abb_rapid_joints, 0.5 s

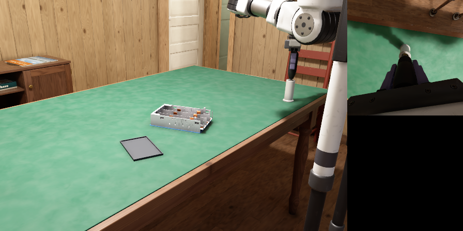R joints 18 100 100 92 81 80 52, 494 -492 928, 0 -1 -100, -35 94 -1, 37. Torso joints 672. Base. Camera -87 933 1224, 64 -69 -35, -73 -68 0
MoveAbsJ [17.6,99.6,99.7,91.6,80.6,79.9,51.7], vmax, fine, tool0;
g_MoveTo 36.5;
Set_torso [672.1];
Set_base [0.0,0.0,0.0];

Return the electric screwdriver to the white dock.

MoveAbsJ [17.7,99.0,100.3,91.5,81.2,79.2,51.6], vmax, fine, tool0;
g_MoveTo 0.2;
Set_base [0.0,0.1,0.0];
